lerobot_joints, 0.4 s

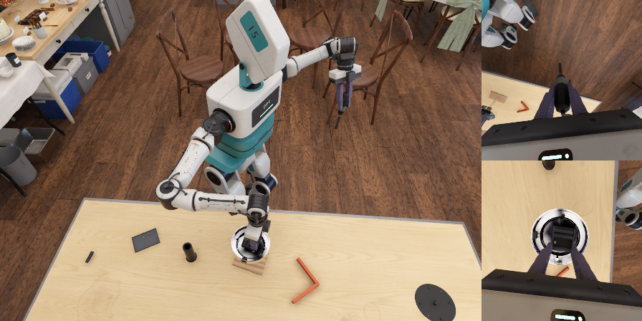R joints 73 80 -68 108 89 -96 12, 393 -424 952, 0 0 -100, -27 96 0, 48. L joints 101 64 -60 119 106 -105 30, 394 251 1145, 27 -16 -95, 50 87 -1, 30. Torso joints 367. Base. Camera 660 -830 2026, -40 49 -77, 80 60 -3
{"right_j1.pos": 73.5, "right_j2.pos": 80.2, "right_j3.pos": -68.0, "right_j4.pos": 108.4, "right_j5.pos": 89.2, "right_j6.pos": -96.4, "right_j7.pos": 11.9, "right_grip.pos": 38, "left_j1.pos": 101.0, "left_j2.pos": 64.1, "left_j3.pos": -60.5, "left_j4.pos": 119.5, "left_j5.pos": 106.0, "left_j6.pos": -104.9, "left_j7.pos": 30.4, "left_grip.pos": 23, "t1.pos": 366.8, "forward.pos": 0.0, "left.pos": 0.0, "turn_left.pos": 0.0}

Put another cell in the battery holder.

{"right_j1.pos": 73.1, "right_j2.pos": 80.2, "right_j3.pos": -68.2, "right_j4.pos": 108.6, "right_j5.pos": 88.9, "right_j6.pos": -95.8, "right_j7.pos": 12.1, "right_grip.pos": 36, "left_j1.pos": 101.1, "left_j2.pos": 64.0, "left_j3.pos": -60.4, "left_j4.pos": 119.4, "left_j5.pos": 106.1, "left_j6.pos": -105.0, "left_j7.pos": 30.4, "left_grip.pos": 0, "t1.pos": 366.9, "forward.pos": 0.0, "left.pos": 0.0, "turn_left.pos": 0.0}
